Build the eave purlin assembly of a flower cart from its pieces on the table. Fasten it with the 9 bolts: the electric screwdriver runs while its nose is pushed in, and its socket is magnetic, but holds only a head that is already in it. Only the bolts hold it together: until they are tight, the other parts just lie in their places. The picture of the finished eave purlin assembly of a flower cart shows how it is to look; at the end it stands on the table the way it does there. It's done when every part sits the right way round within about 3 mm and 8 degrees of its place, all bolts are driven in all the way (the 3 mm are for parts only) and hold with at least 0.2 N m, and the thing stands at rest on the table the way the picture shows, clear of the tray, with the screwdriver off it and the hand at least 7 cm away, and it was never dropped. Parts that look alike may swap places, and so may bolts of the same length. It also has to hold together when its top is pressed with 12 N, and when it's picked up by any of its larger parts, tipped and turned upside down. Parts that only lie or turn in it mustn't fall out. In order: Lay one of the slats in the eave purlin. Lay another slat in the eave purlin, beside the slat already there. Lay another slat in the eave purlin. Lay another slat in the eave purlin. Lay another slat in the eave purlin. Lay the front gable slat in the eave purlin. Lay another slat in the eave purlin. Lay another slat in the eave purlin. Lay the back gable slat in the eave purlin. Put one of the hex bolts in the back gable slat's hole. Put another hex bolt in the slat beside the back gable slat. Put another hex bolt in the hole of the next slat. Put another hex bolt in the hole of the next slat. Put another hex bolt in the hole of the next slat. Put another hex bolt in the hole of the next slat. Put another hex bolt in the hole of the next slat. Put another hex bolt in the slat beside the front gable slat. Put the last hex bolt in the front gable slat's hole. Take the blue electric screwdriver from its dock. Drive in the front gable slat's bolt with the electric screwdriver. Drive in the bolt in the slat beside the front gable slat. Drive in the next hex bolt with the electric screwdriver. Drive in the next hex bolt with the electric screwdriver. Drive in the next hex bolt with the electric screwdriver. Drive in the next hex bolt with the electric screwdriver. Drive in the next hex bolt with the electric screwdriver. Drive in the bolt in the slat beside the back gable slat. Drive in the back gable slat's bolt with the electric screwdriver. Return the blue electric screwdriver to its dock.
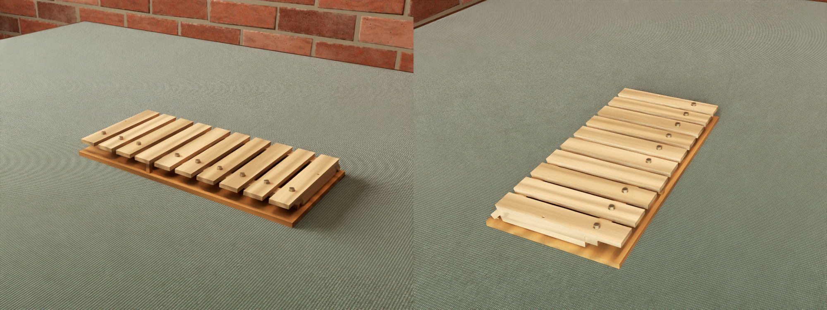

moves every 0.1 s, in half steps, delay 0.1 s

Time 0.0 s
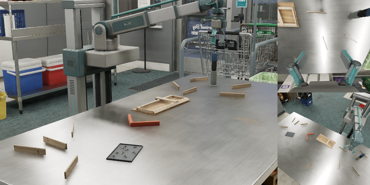C514 R607570792500600500559500581096e585519802

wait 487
R500502500
hold
hold
hold
hold
Re497490501
Re497488501
Re497486501
Re497484501
Re497480501
Re497478501
R500498500e497478501
Re497476501
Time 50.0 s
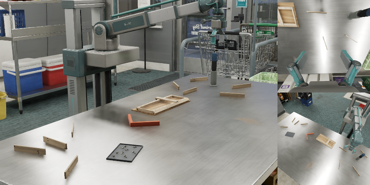C514 R607570792500600500559500581096e585519802

Re497476501
Re497482501
Re497482501
Re497480501
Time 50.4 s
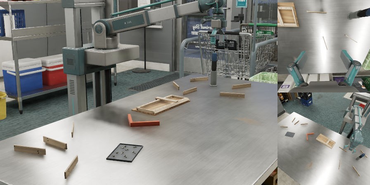C514 R607570792500600500559500581096e585518802

Re497480501
Re497480501
Re497482501
Re497482501
Re497482501
Re497482501
Re497482501
R500502500
hold
R500504500
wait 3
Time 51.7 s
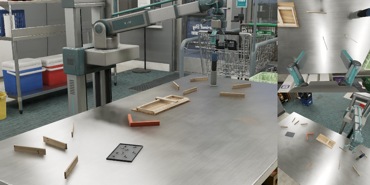C514 R607570792500600500559500581096e585519802

Re499490502
Re497488501
Re497484501
Re497482501
R500498500e497480501
Re497480501
Re497478501
Re497484501
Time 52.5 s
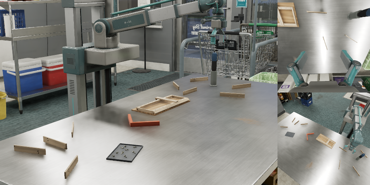C514 R607570792500600500559500581096e585518802

Re497486501
Re499486502
Re499484502
Re500484500
Re500486500
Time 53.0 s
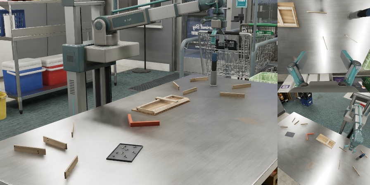C514 R607570792500600500559500581096e585518802

Re500486500
Re500486500
hold
hold
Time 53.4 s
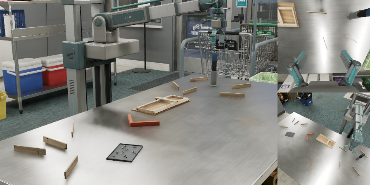C514 R607570792500600500559500581096e585517802

hold
hold
hold
hold
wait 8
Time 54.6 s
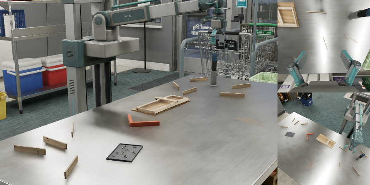C514 R607570792500600500559500581096e584517802

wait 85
R505504503500504500500
R513512511500516500500
R527524522500532500500
R543538536500550500500
R558550546500564500500
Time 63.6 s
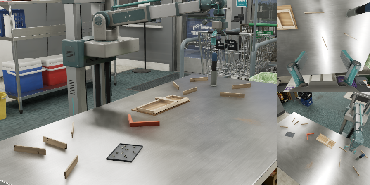C514 R609572793500600500567500574096e586518803

R566560552500574500500
R570564554500578500460
R570562556500580500460
R570562558500580500460
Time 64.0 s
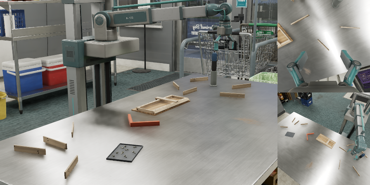C514 R620582802500600500591500542095e595526809

R571564559501582498460
R571568559501582498460
R571570559501582498473
R570572556500580500500
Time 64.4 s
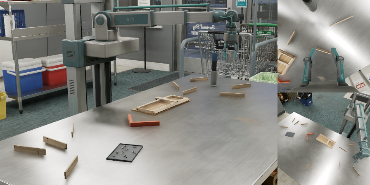C514 R631592811500600500600500498038e606534817

R571572555500580500500
R572572553500580500500
R570574552500582500500
R570576554501582498500
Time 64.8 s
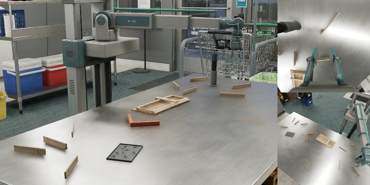C514 R643604820500600500589500455034e617545825

R567578555501580498500
R563576553501576498500
R558574550500568500500
R550568544500558500500
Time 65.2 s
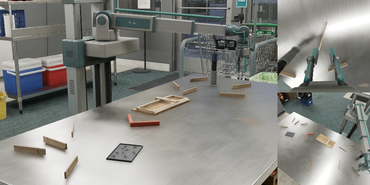C514 R653616828500600500561500421034e628556832

R537562534500544500500
R524550523500530500500
R514536513
R506522505500508500500
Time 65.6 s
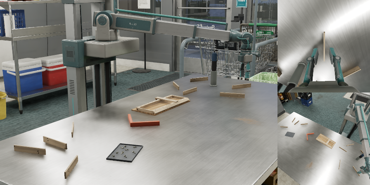C514 R659626834500600500540500409034e635565837

hold
hold
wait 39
R498500499500500500483
R493504497
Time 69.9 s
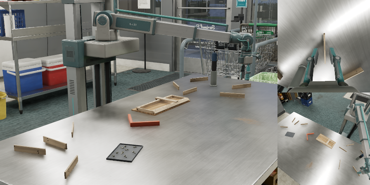C514 R660628834500600500538500408034e636567838

R485508490
R480514486
R480520486
R480522486
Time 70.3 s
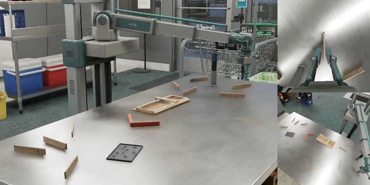C514 R658629833500600500538500408017e634568837

R481524489
R486526491
R492530494
R498530495
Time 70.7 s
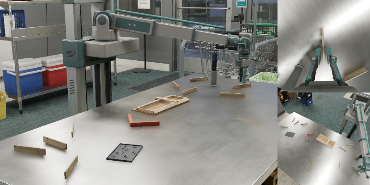C514 R655632831500600500538500408017e631571835

R503526495
R504518491
R505512489
R506508487
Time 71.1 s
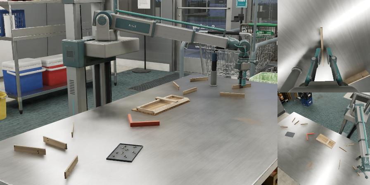C514 R655637830500600500539500408017e631575834

R505506489
R505506494
hold
R503504499
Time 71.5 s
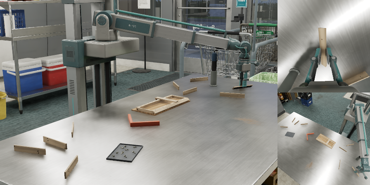C514 R656638828500600500539500408017e632576833

R500504500500500500521
hold
R500502500
hold
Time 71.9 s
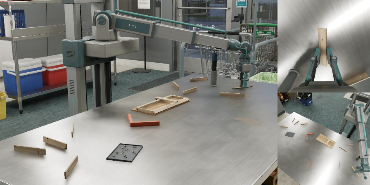C514 R656639828500600500539500408025e632577833

hold
hold
hold
R500504500
R501510498
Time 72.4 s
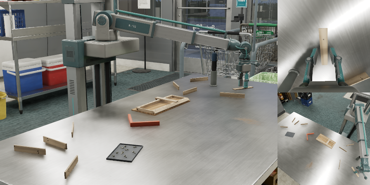C514 R656639828500600500539500408038e632577833

R501514498
R501514498
R499508497
hold
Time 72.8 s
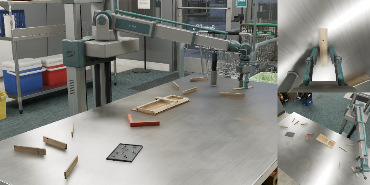C514 R656641828500600500539500408038e632578832

hold
R501500498500500500482
hold
hold
R500500500
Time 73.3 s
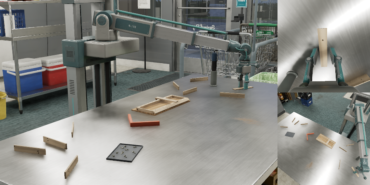C514 R656641828500600500539500408036e632579832

hold
hold
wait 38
R498492499500498500500
R493474497500496500500
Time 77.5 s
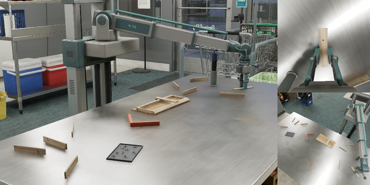C514 R656641828500600500539500408023e632579832

R473460482501488498500
R442452463501476498500
R414458443502462496500
R396466430502452496500
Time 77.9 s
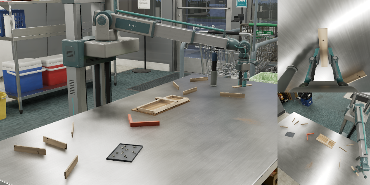C514 R653636825500600500544500410023e629574830

R388472424502448496500
R384476422502446496500
R383480421502446496500
R382484423502446496500
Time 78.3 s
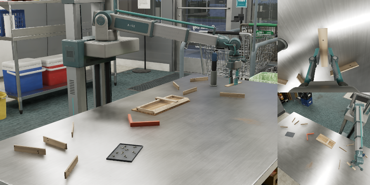C514 R636631814502600502566500425023e611570819

R385488422502446496500
R383494421502446496500
R382494418502446496500
R379494419500444496500
